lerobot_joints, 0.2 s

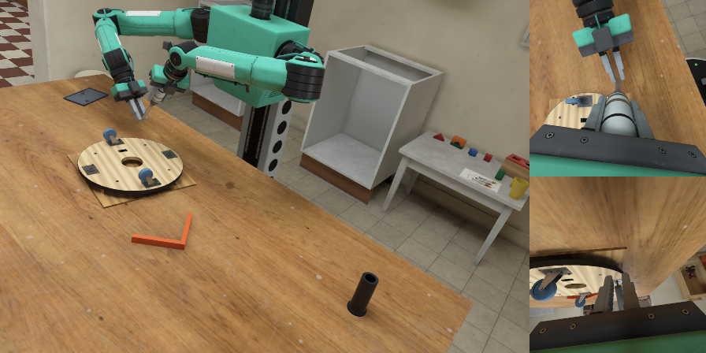R joints 70 56 -83 121 -80 48 -35, 474 -101 86, -1 71 -71, -100 0 1, 14. L joints 105 34 -101 117 -75 50 -37, 477 -18 192, -1 -54 -84, -89 38 -24, 35. Torso joints 536. Base. Camera 1305 999 752, -71 -47 -52, -63 75 19
{"right_j1.pos": 70.3, "right_j2.pos": 56.4, "right_j3.pos": -83.3, "right_j4.pos": 121.3, "right_j5.pos": -80.4, "right_j6.pos": 48.1, "right_j7.pos": -35.3, "right_grip.pos": 12, "left_j1.pos": 104.7, "left_j2.pos": 33.7, "left_j3.pos": -101.3, "left_j4.pos": 117.5, "left_j5.pos": -74.6, "left_j6.pos": 49.5, "left_j7.pos": -37.4, "left_grip.pos": 32, "t1.pos": 535.7, "forward.pos": 0.0, "left.pos": 0.0, "turn_left.pos": 0.0}

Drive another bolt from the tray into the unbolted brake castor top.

{"right_j1.pos": 70.3, "right_j2.pos": 56.6, "right_j3.pos": -83.2, "right_j4.pos": 121.2, "right_j5.pos": -80.0, "right_j6.pos": 48.3, "right_j7.pos": -35.7, "right_grip.pos": 12, "left_j1.pos": 104.9, "left_j2.pos": 34.0, "left_j3.pos": -101.0, "left_j4.pos": 117.6, "left_j5.pos": -74.2, "left_j6.pos": 49.8, "left_j7.pos": -37.6, "left_grip.pos": 0, "t1.pos": 535.8, "forward.pos": -0.1, "left.pos": -0.1, "turn_left.pos": 0.0}
